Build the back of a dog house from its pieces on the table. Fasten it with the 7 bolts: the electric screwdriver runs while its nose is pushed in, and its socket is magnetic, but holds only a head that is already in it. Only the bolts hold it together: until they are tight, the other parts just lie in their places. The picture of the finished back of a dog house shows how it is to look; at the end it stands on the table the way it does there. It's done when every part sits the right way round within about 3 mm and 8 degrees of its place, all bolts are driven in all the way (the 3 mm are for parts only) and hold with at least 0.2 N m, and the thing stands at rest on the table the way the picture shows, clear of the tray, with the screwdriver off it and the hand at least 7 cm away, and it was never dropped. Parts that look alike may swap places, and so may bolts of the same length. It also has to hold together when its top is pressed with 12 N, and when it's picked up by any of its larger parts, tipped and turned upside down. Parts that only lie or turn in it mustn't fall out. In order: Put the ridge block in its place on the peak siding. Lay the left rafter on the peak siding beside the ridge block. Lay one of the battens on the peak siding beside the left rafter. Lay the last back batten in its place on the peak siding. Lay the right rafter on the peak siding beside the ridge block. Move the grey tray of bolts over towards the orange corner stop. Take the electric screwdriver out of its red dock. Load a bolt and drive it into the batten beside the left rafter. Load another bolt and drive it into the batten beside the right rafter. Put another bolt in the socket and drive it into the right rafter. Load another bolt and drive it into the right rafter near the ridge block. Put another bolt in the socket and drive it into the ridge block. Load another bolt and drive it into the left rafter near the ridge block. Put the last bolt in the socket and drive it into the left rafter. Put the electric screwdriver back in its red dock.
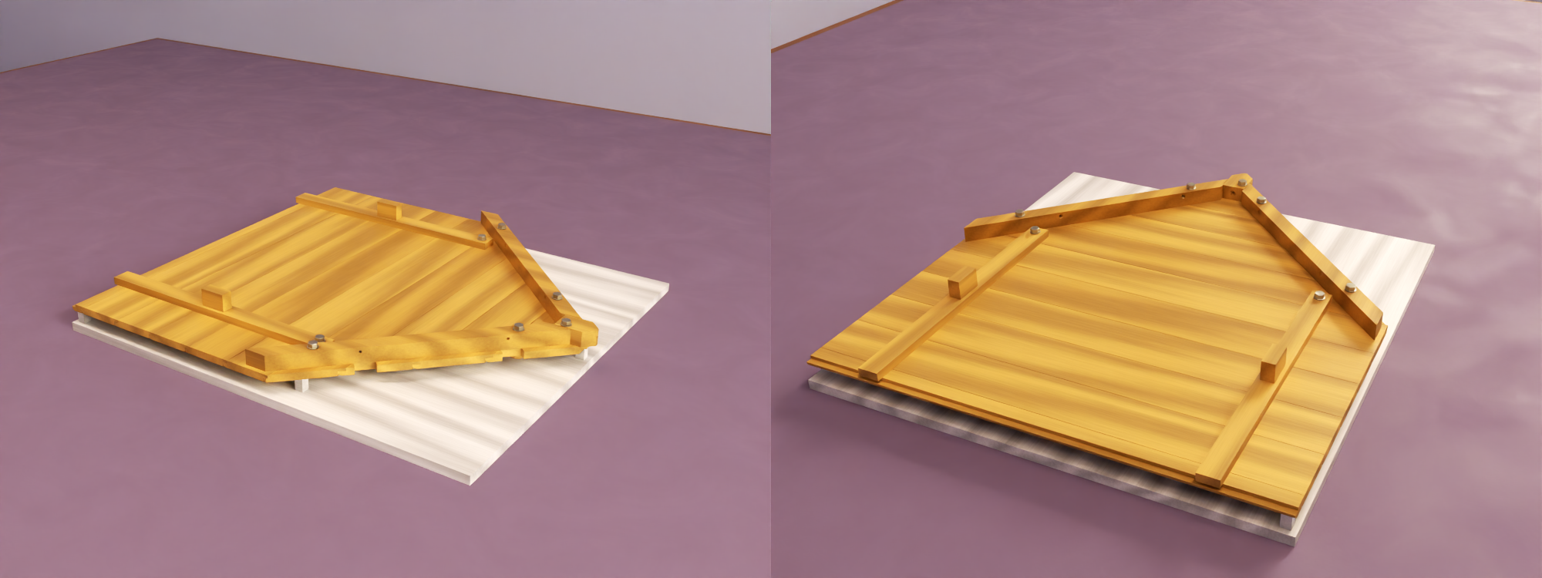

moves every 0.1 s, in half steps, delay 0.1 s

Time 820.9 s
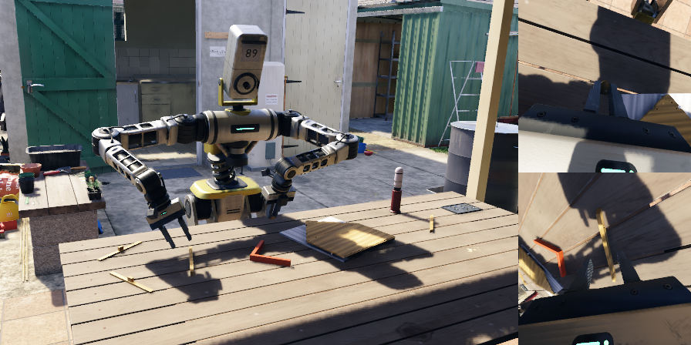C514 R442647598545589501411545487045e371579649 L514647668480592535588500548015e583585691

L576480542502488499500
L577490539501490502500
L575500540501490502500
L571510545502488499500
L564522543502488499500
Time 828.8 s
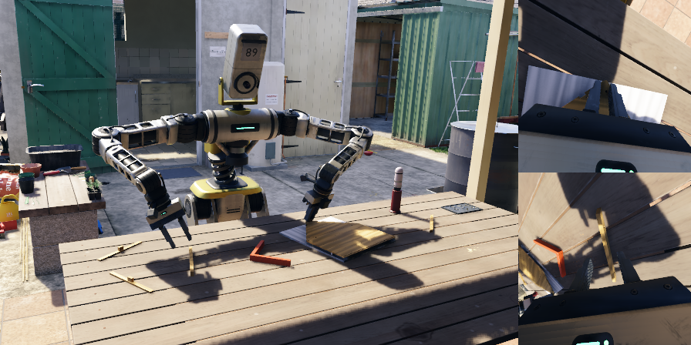C514 R442647598545589501411544487045e371579649 L549657687474592531576500564015e602585727

L500500503
hold
L500500503
hold
hold
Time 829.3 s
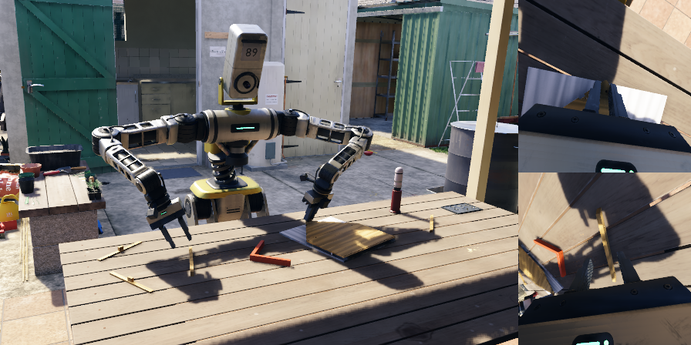C514 R442647598545589501411544487045e371579649 L549657687474591531576500564015e602585727

L499502498
L500504497
hold
hold
hold
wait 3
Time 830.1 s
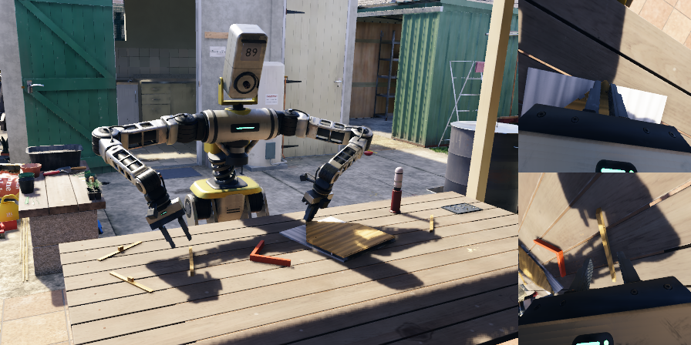C514 R442647598545589501411544487045e371579649 L549657687474591531577500564015e602586727

hold
L500502500
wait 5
L500498500
L500496500
L500496500
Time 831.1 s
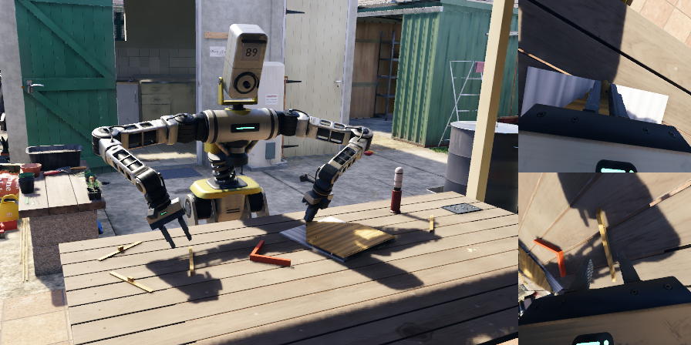C514 R442647598545589501411544487045e371579649 L549658687474591531576500564015e602586727

L499498498
L500500500
L504500502
L505502504
L501502504
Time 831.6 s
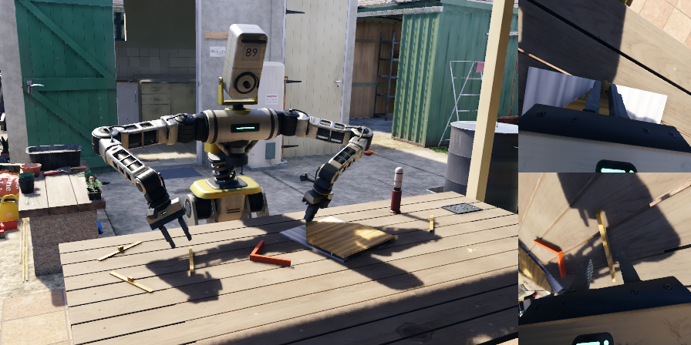C514 R442647598545589501411544487045e371579649 L549657687474592531576500564015e602585727

L497502502
L494502499
L495502496
L501502494
hold
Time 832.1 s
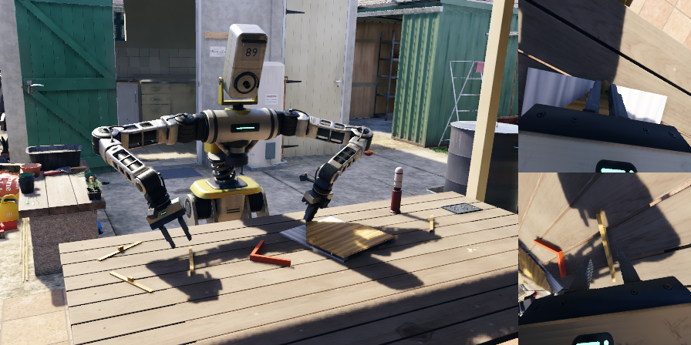C514 R442647598545589501411544487045e371579649 L548657687474591531577500564015e602586727

L501504502
hold
hold
hold
hold
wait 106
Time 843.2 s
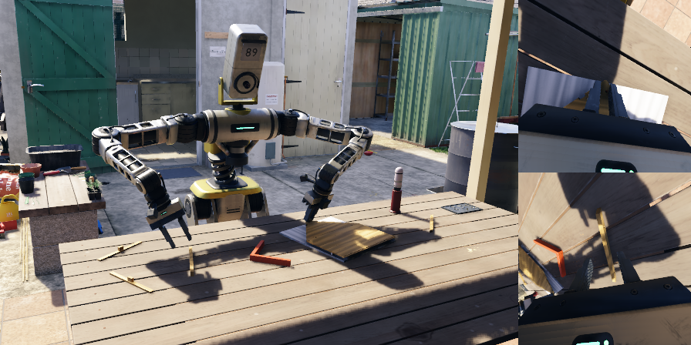C514 R442647598545589501411544487045e371579649 L549658687474591531576501564015e602586727

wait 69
L501502502500500500515
L501502502500500500513
hold
hold
R500500500500500500503
R503504498498500504500 L499494498
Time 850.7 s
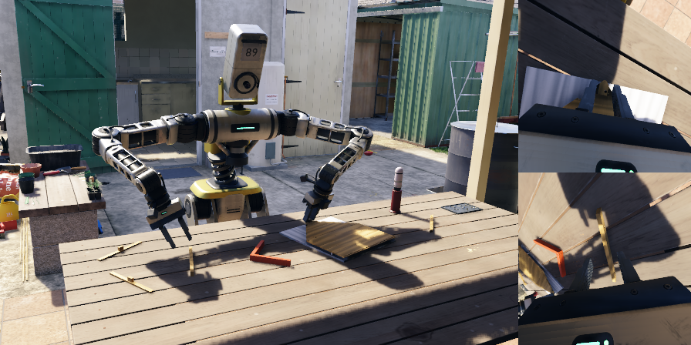C514 R442647598545589501411544487045e371579649 L549658687474591531576500565028e602586727

R507508493494500509490 L500490500
R512518486488500518500 L500480500
R517526483484502529496 L499468498
R522534479478504535500 L499462496
R526538474475504540500 L500462497
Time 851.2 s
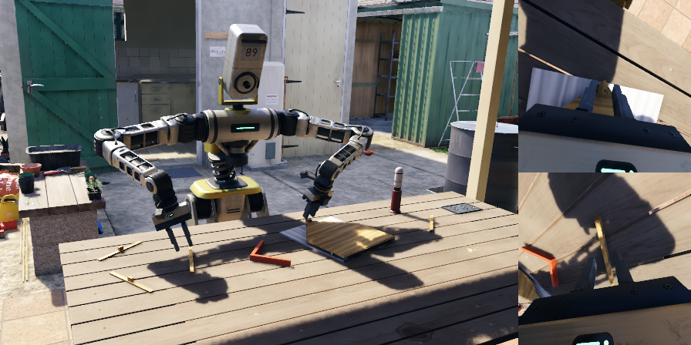C514 R444651595532595493406531484032e375581645 L549654687474592530576501564028e603584728

R526536474475504535500 L500470500
R519534479481504526500 L498478501
R510530486489502515500 L498488501
R503526493496500508503
R500518497
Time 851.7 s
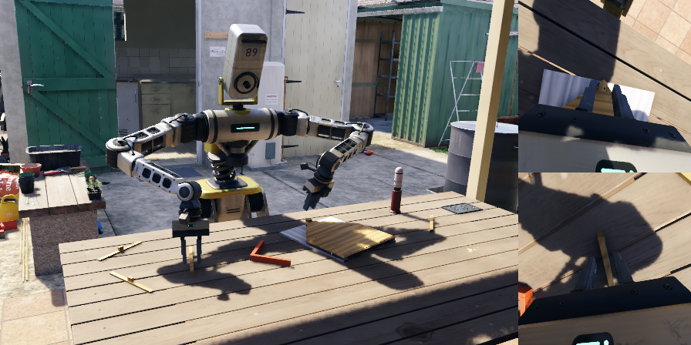C514 R450661589505597475401501484032e386586636 L549646687474592530576501564028e603582729

R500510497500500500495
R500504497
R499502498500500500470
hold
hold
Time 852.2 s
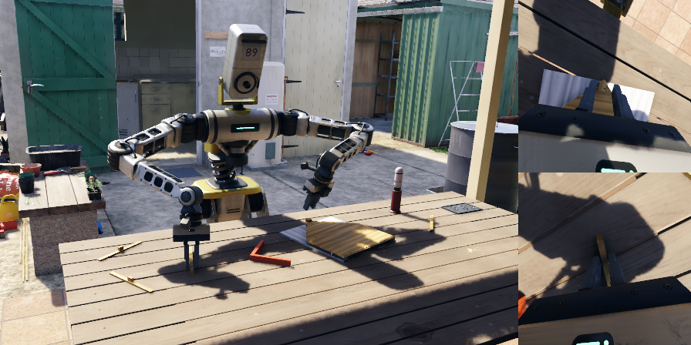C514 R450663589504597475401500484010e388587635 L549646687474591531576501564028e603582729

hold
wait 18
R500498500 L500500500502498499500
R500494500 L499500496505492497500
R503486500500498500500 L499496491508484494505
R511476505500490500500 L496490483515470490500
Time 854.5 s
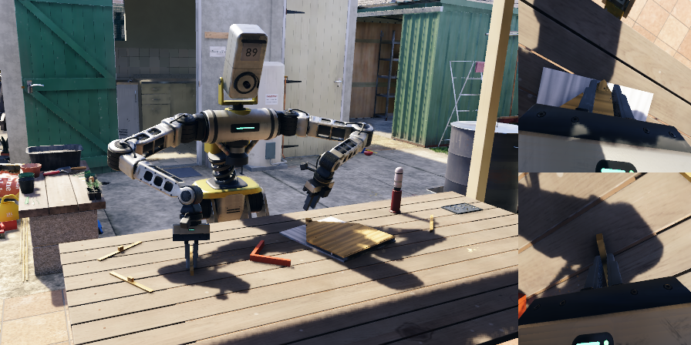C514 R450662589504597475401499484010e387587635 L549646686474591532574497568028e603582728

R518468512500480503500 L494484475520460486500e493488463
R529466526499466508500e506484491 L494480467524452483500
R541464540498454511500 L491476463528446485500
R556464548498444511500 L487476458531444488500
R563470554499440513500 L486476456532446490504
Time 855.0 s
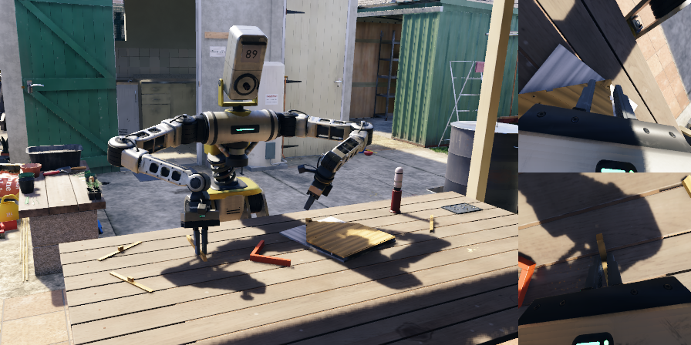C514 R458653596505597475411493455010e388584634 L547641678470587540537472589033e600579718

R565468554496442512500 L484472453533446494500
R565466557494444509500 L483468451533444498500
R566466559494446509500 L483468448533444501500
R569468559491446509500 L482470447531446505500
R573474561491448509500e560486474 L482470447531446510500
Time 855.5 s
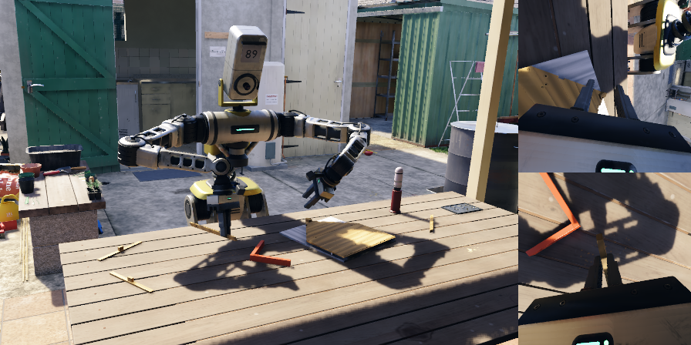C514 R476644612509596474449482416010e398582628 L542633664449573545489442581037e595579707

R576478562492448506500 L483472446531444512506
R576480562492448506500 L485474447528444515500
R572480560491450504500 L485476454527446518496
R573478558490450503500 L487476460523452518500
R573478558491448501500e574484490 L488480466519460516500
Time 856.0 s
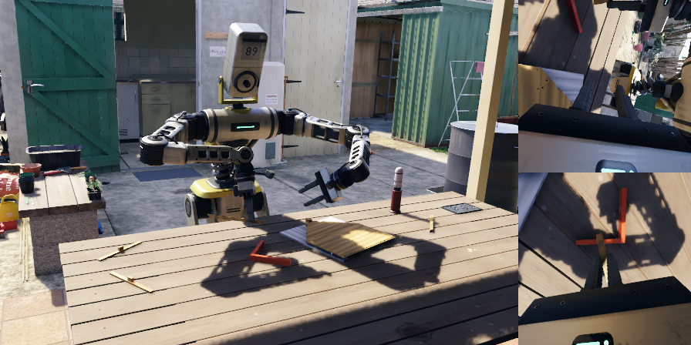C514 R497638629518594472497472404010e417580622 L538625650420553529464420548039e593581704

R573478558490448500500 L493486476511472512500
R573478558490446500500 L495492486506482508500
R574480560489444498500
R573486561488442496500 L500500500
R576488562487438495500 L500500500500500500500
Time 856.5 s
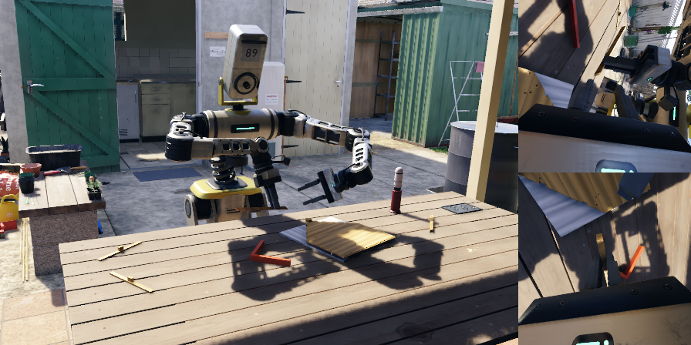C514 R517632645532591475545462419010e437576621 L536622646412544516463413534039e595584707

R573490558488438494500
R560492550491444494500e539490509
R545496539493454493500 Le500496500
R529498526495468493500
R514498517498480497500
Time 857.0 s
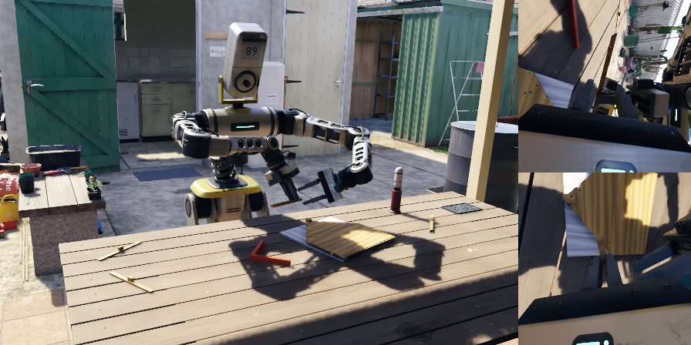C514 R533631659547587487576452455010e450574623 L536623646412544516463413534039e595583706

hold
hold
hold
hold
hold
R500500500
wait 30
L500500500500500500503
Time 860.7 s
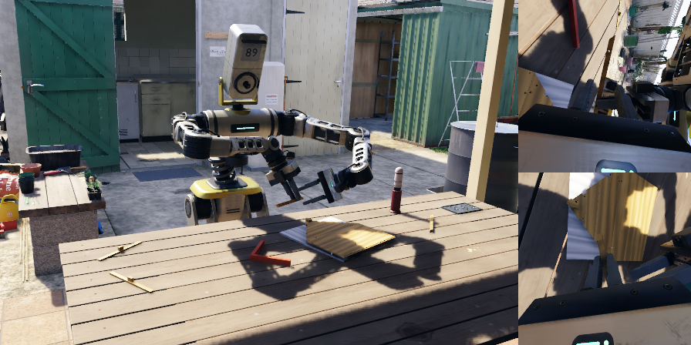C514 R535630661549587489577451460010e451575623 L536622646412544516463413534039e595583707

L498502501
L494506502500500500491
L485510503
L478512503500500500497
L473514504
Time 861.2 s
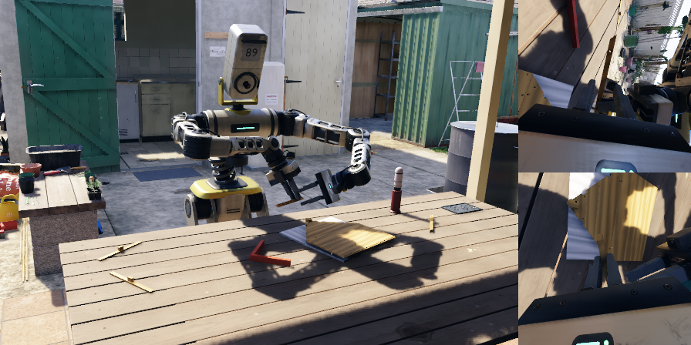C514 R535630661549587489577451460010e451575623 L534624646412544516463413534030e595584707

L472516505
L473516504501500502500
L479512505
L485508503
L491504501
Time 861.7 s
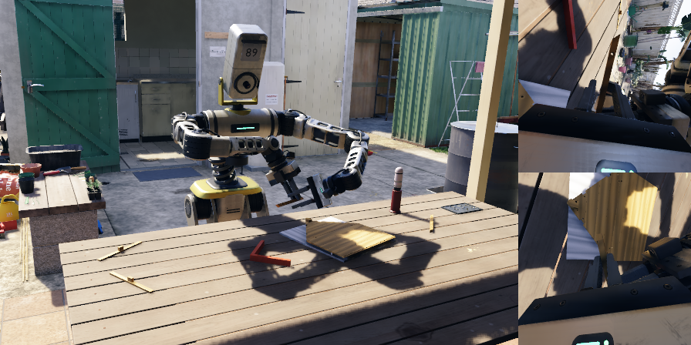C514 R535630661549587489577451460010e451575623 L527628647411543517464413534030e594586706

hold
hold
L500500500500500500470
hold
hold
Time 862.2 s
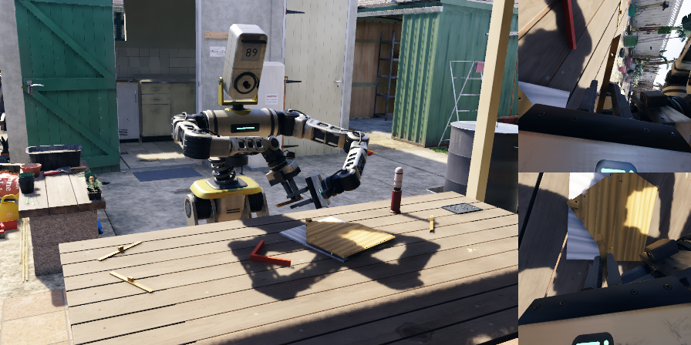C514 R535630661549587489577451460010e451575623 L526628647411543516464413534011e594587706

hold
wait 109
R500500500500500500518
hold
hold
hold
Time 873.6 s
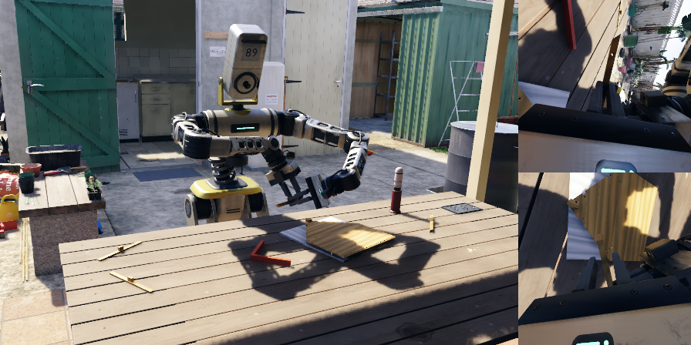C514 R535630661549587489577451460028e451575623 L526628647411543516464413534009e594587706

R498498501
R496492501e497486500
R488482501 Le502496499
R480474502 L504504502498502497500
R469468498503504500505 L510506507498506494500
R456468487506512501500e457476491 L521506519491516487500
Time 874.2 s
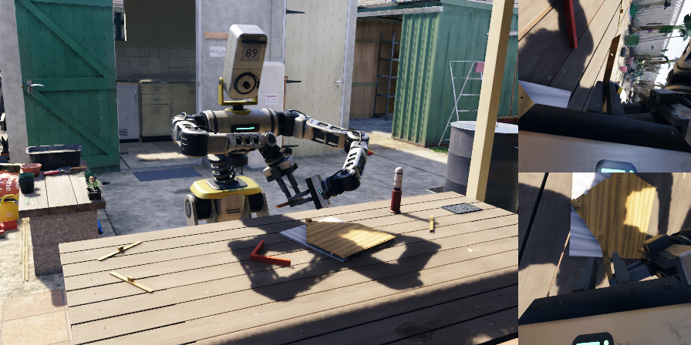C514 R531625661549587489577451459028e449573623 L527628648412545517463414535009e594586706

R441484476508520501500 L533520533485526479500
R427500463513528501500 L553528543476536470500
R419512455516532501500 L570534553470544465500
R415516450514532500500 L580532564469546466500
R417518449514530500500 L583532569465546468500
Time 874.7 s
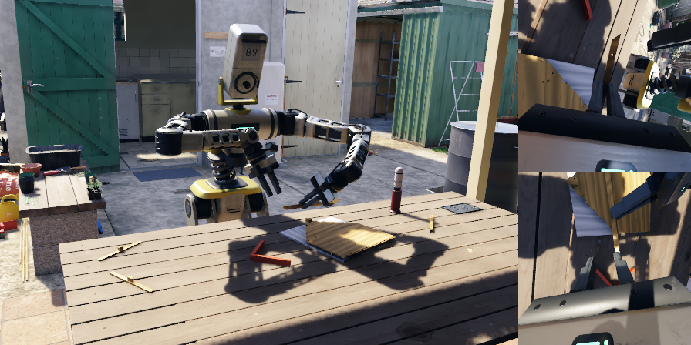C514 R512623652546588487565457437033e429572620 L541635659434570529459435563009e596581709

R421518448514528500505 L583534569460546472500
R423520449512526499504e396508530 L583536566459548477500
R420522449510526497500 L581534563459548480500e523490594
R419520447510526497500 L575532557457546484500
R417518446510526497500 L564532545456542487500
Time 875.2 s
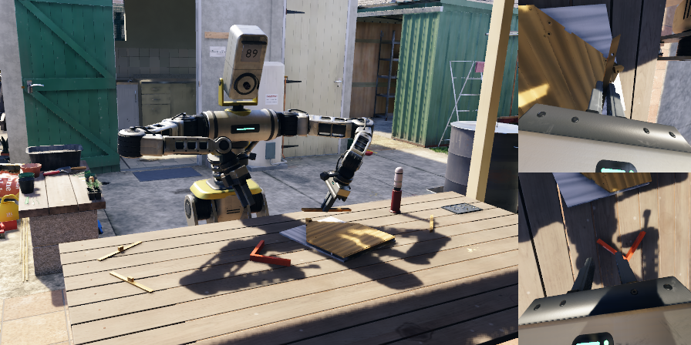C514 R490629637544589486545465418038e398575627 L564644677465592519484474595009e604577731

R419518445512524496500 L550536536464536491500
R422518445511524495500 L532534521477526495500
R424520448509524496504 L517530510486516498500
R424520448509524496500 L506524505
R421520451508524494500 L501514502497500500500
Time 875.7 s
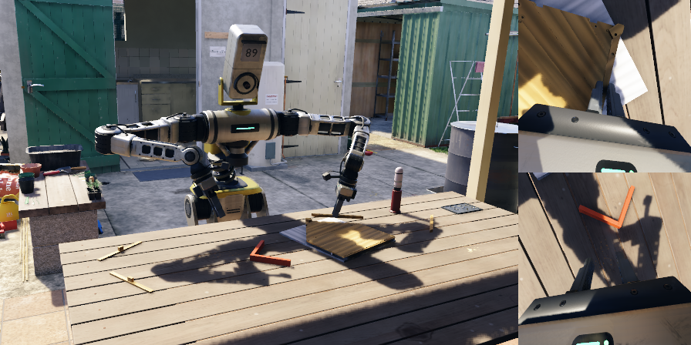C514 R466635621545588485520473406041e372576648 L573654685474596503509500600009e604578750

R418520450508522494500
R417518449508522494503 L498502501
R413516446507524493500
R410516446507526493500
R419518447507526493500
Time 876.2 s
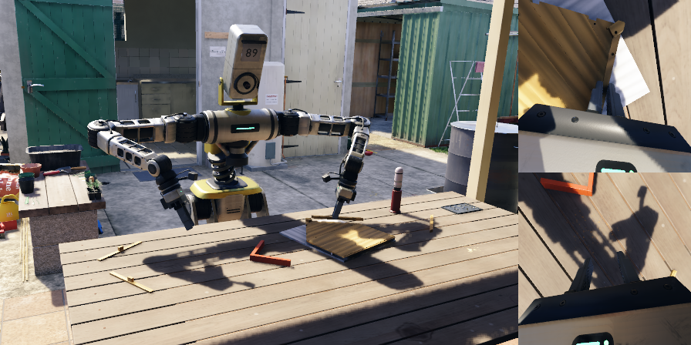C514 R444639607547586481499479402044e364575660 L573655685474597502508500600009e604578750

R426520447509524491500
R422518445509526491500
R416514444506528491504e495506511
R416516444505528489500 Le500498497
R419516445506528488497
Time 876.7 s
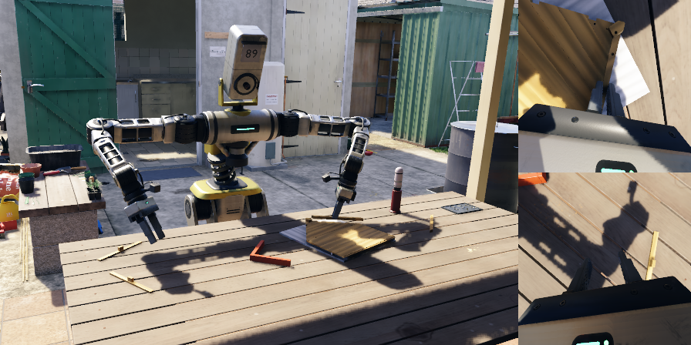C514 R422644592549584475473488405048e362574665 L573655685474597502508500600009e604579750

R420516446506530488500
R425518450505532487500
R432518453504530488500
R442514460503526490500
R460508472501520492500
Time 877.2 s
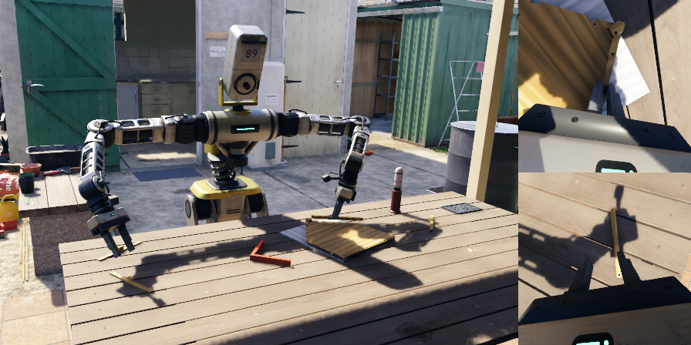C514 R401648578551579465446498416045e363575662 L573655685474597502508500600009e604578750

R477504485499512496500
R490502493
hold
hold
hold
hold
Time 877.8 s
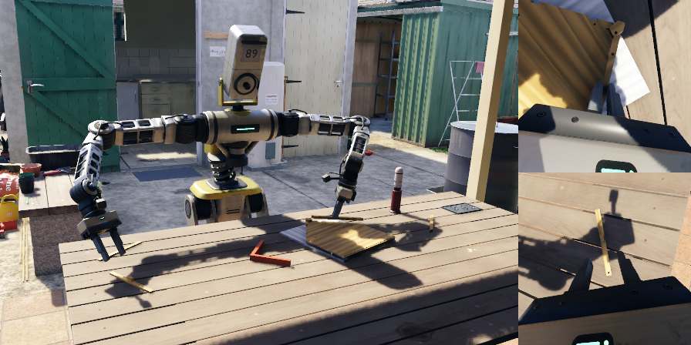C514 R397649575550578462440499420045e364576661 L573655685474597502508500600009e604578750

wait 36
L499502498
L497504500
L498508501
L498510501500502500500
L499510498
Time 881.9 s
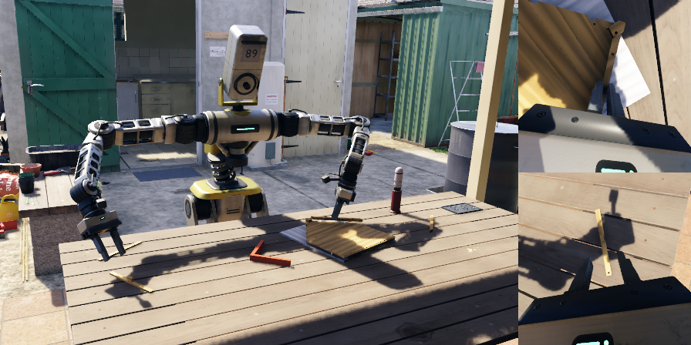C514 R397649575550578462440499420045e364576661 L573656685474597502509500600009e604578750

L499508498
L500506500
L503504500
hold
L500502500
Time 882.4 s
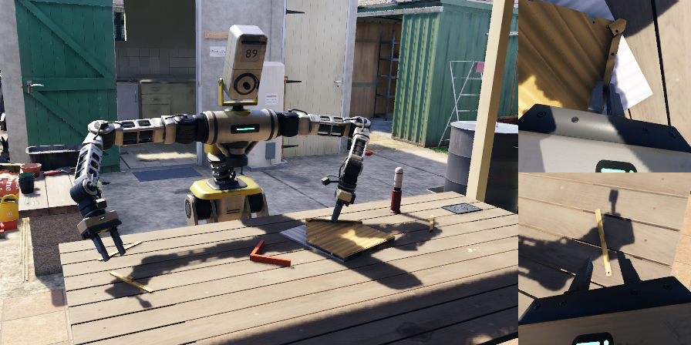C514 R397649575550578462440499420045e364576661 L573658685474596502509500600009e604579749

L500502500
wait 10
L498500501
L497498500
hold
L496500498
L497500500
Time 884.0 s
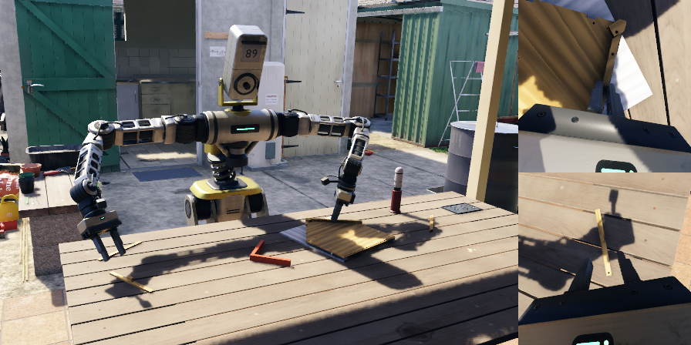C514 R397649575550578462440499420045e364576661 L573658685474597502509500600009e604579749

L500500503
L500502503
L497502500
hold
L499502498
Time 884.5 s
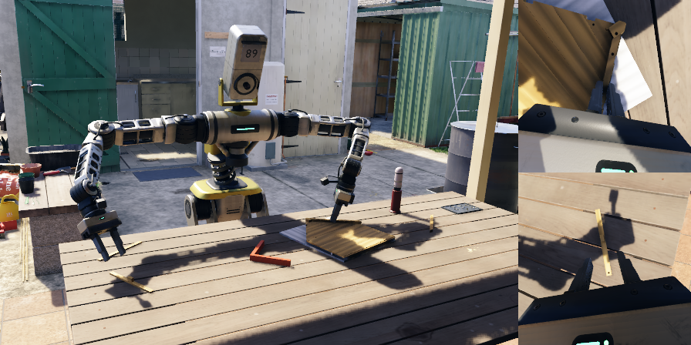C514 R397649575550578462440499420045e364576661 L572658685474597502509500600009e604579749

L500504497
L502504499
L502504499
hold
hold
hold
L500504500500500500500
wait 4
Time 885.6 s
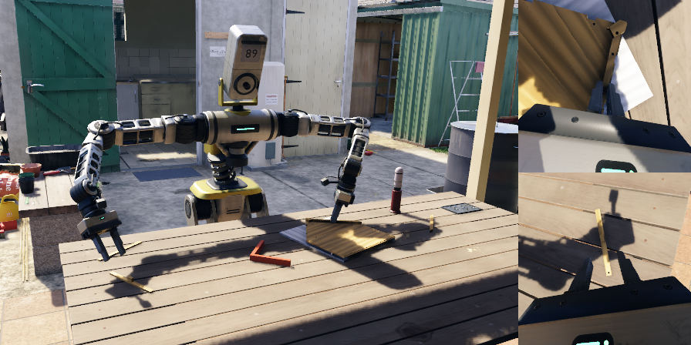C514 R397649575550578462440499420045e364576661 L572658685474596502509500600009e604579748

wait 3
L502502499
L500498500
L500496500
L502496499
L500498497
L500500500
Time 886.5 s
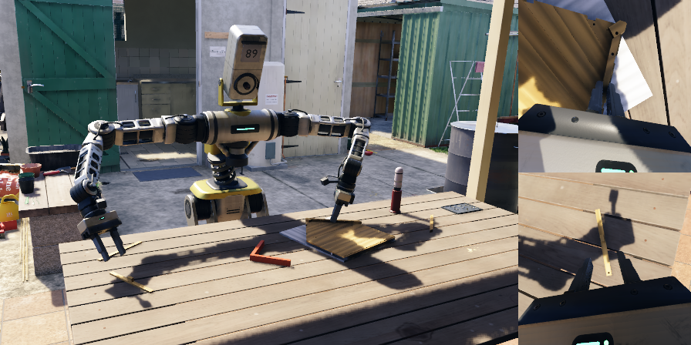C514 R397649575550578462440499420045e364576661 L572658685474597502509500600009e604579748

L501500504
L501502504
L497502502
L496502498
L499502496
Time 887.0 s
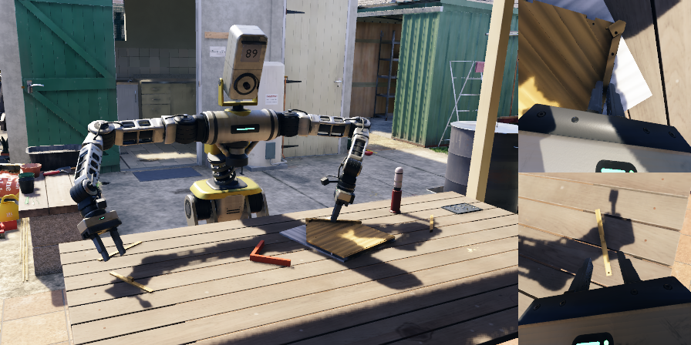C514 R397649575550578462440499420045e364576661 L572658685474597502509500600009e604579749

L503502498
L506500498
L503502498
hold
L499504498
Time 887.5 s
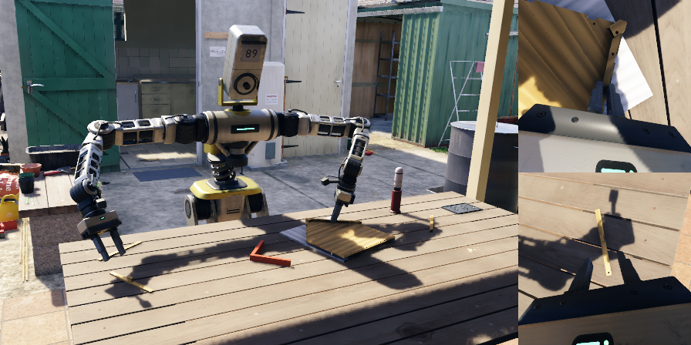C514 R397649575550578462440499420045e364576661 L572658684474596503509500600009e604579748

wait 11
L502500499
L502498499
L500496497
hold
L499500498
L501502504
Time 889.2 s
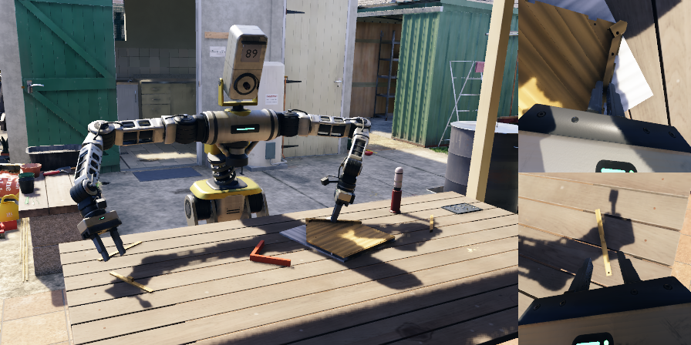C514 R397649575550578462440499420045e364576661 L572658684474597502509500600009e604579748

L500502507
L497502507
L496500501
L495500496
L495502493
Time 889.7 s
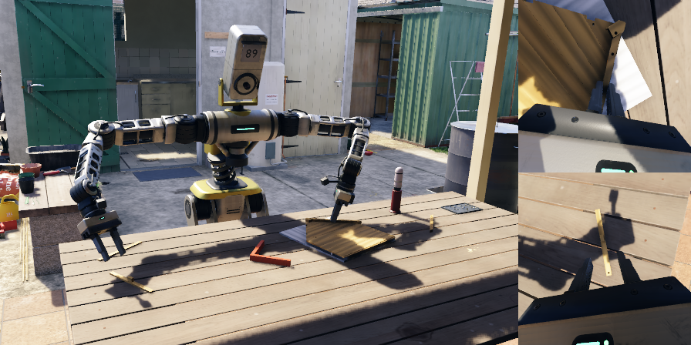C514 R397649575550578462440499420045e364576661 L572658685474597502509500600009e604579749

L502502496
L503504498
L503504500
L500506503
hold
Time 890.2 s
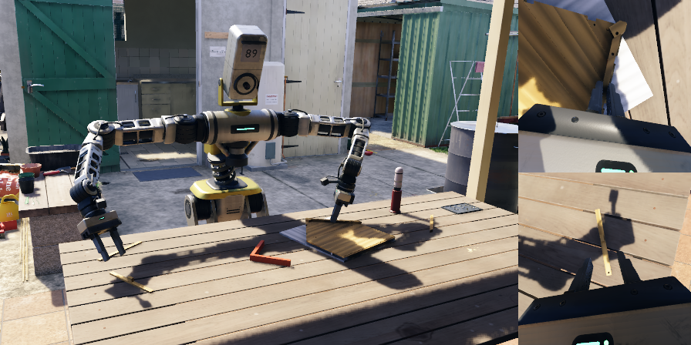C514 R397649575550578462440499420045e364576661 L572658684474597502509500600009e604579748

L498504501
hold
hold
hold
hold
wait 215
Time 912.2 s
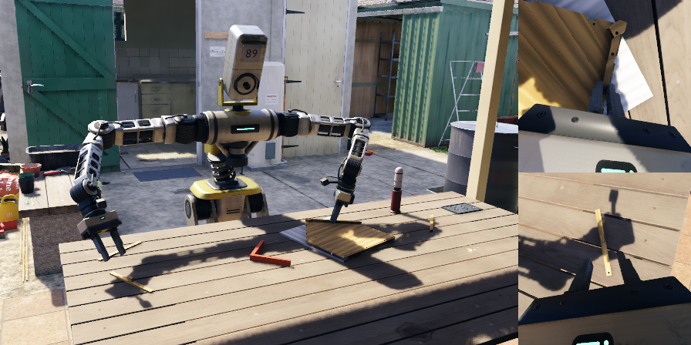C514 R397649575550578462440499420045e364576661 L572658685474596502509500600009e604579748

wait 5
L500500500
L500498500
L501498502
hold
L501500502
hold
L501502502
hold
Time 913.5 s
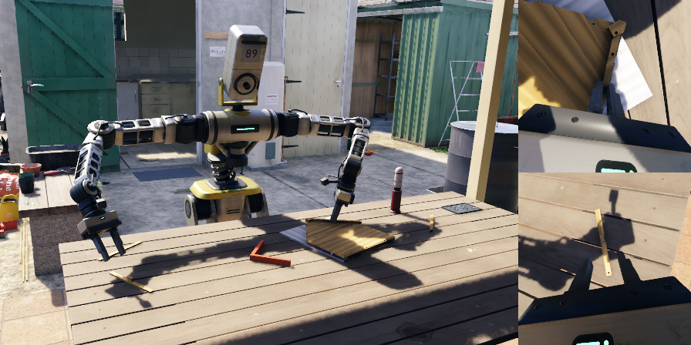C514 R397649575550578462440499420045e364576661 L572658685474597502509500600009e604579749

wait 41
L500504500
hold
L501502502
hold
hold
hold
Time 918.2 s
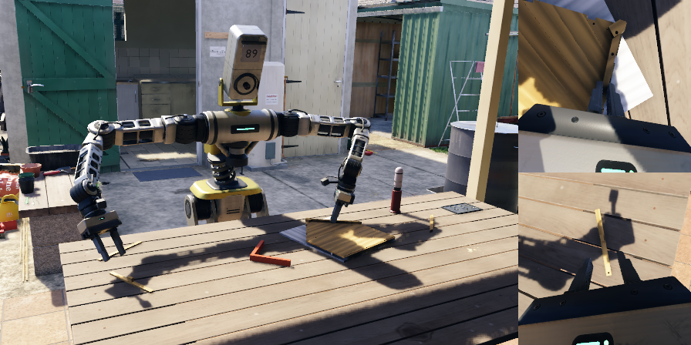C514 R397649575550578462440499420045e364576661 L572658685474596502509500600009e604579749

hold
hold
hold
hold
hold
hold
hold
hold
hold
hold
hold
hold
hold
hold
hold
hold
L501502502
L500504500
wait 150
L500504500500500500515
L500504500500500500514
hold
hold
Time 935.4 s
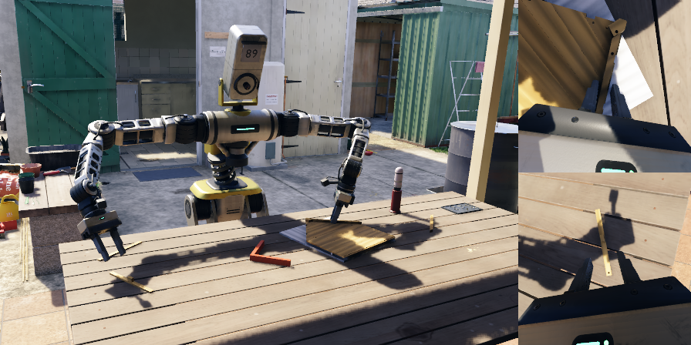C514 R397649575550578462440499420045e364576661 L572659685474596502509500600023e604579749

R503502498503500500497 L499498498
R508506497506500505500 L500490500
R516512491509500513491 L500478500
R526518484515500521500 L500462500
R534524476521500527495 L498448501502498499503
R538528471524502530500 L496434501500492497500
